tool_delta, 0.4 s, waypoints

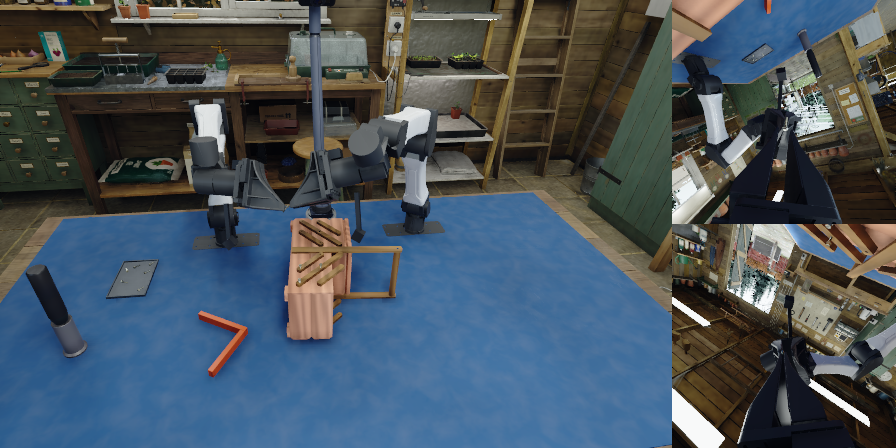R -107 442 726, 97 -8 -25, 25 57 78, 1. L -72 432 724, -95 30 8, -24 -56 -79, 15. Camera 744, 1 55 83, 100 -2 0

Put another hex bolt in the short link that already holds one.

R500500500500500500499 L500501511501499501501
